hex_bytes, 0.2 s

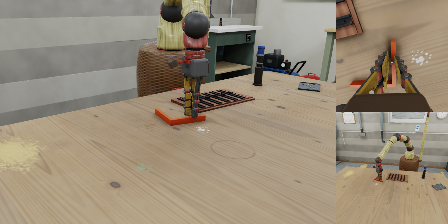R 89 350 1059, 0 100 0, 44 0 -90, 14. Base. Camera 389, 0 32 95, 100 -2 0

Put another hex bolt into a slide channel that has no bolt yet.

8078027F77FB7D8800E34800800800
